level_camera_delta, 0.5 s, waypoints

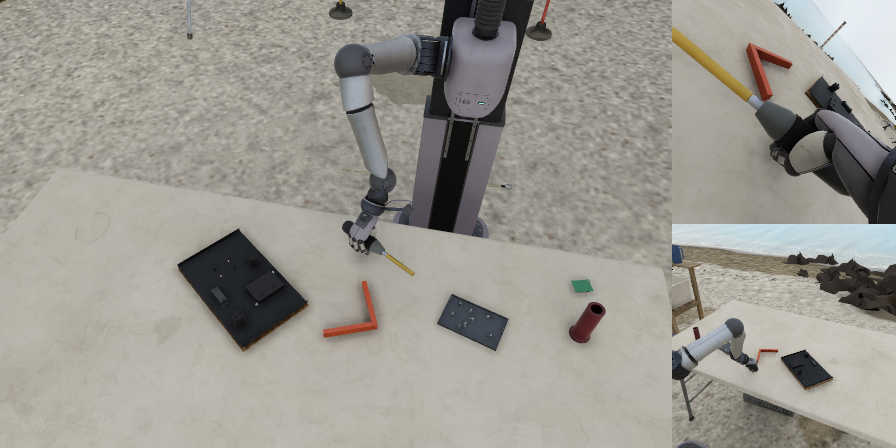R 65 1102 856, 9 99 -8, -69 0 -72, 0, tips 13 34 101, 17 38 104, 4 33 101, -11 39 102. Base. Camera 1125, -1 76 65, 100 1 0

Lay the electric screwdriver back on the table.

R501512500500500500500t503519493i497475483m500497497r500500500 B500500500
